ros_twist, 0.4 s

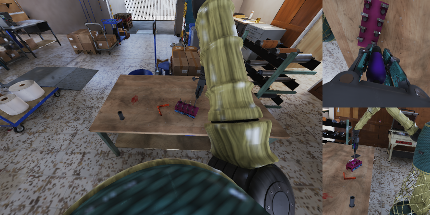R 639 -675 1015, 0 1 -100, 58 -82 0, 29. Base. Head -27 47. Camera 120 -36 1618, 61 -31 -73, -45 -89 0

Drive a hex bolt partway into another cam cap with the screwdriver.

twist: {linear: {x: 0.000, y: -0.001, z: 0.015}, angular: {x: 0.00, y: 0.00, z: 0.00}}
gripper: {position: 0.015}
cmd_vel: {linear: {x: 0.000, y: 0.000}, angular: {z: 0.000}}
head: {pan: 0.00, tilt: 0.00}
